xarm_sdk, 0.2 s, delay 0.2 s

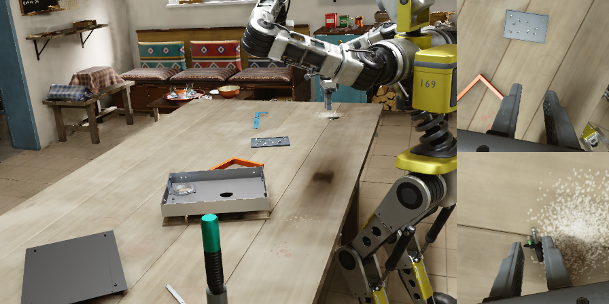R 583 -263 59, 0 0 -100, 79 -61 0, 22. L 416 190 354, 21 -19 -96, -72 -69 -3, 26. Base. Camera -784 1353 647, 74 -57 -34, -63 -77 -7
right.set_servo_cartesian([583.2, -262.6, 58.7, -179.8, 0.1, 52.1])
right.set_gripper_position(170)
left.set_servo_cartesian([415.9, 190.3, 354.4, -178.5, -16.5, -46.9])
left.set_gripper_position(200)
base.move(0.0, 0.0, 0.0)

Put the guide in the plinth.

right.set_servo_cartesian([583.3, -262.6, 58.3, -179.8, 0.1, 52.1])
left.set_servo_cartesian([421.2, 159.4, 356.1, -177.5, -17.7, -51.9])
base.move(0.0, 0.1, 0.0)
